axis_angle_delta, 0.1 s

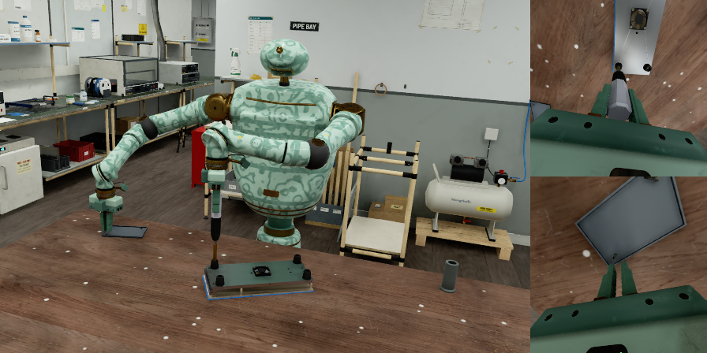R 354 -553 798, 0 0 -100, 2 100 0, 10. L 485 -74 1001, 0 0 -100, 93 36 0, 29. Base. Camera 1757 454 1515, -92 -27 -29, -30 95 5

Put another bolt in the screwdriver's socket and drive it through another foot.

right position: 0.0 0.0 0.0
left position: -0.1 -0.1 0.0; rotation: 0.44 0.89 0.10 0.4; gripper: 1.9
base: 0.0 0.0 0.0
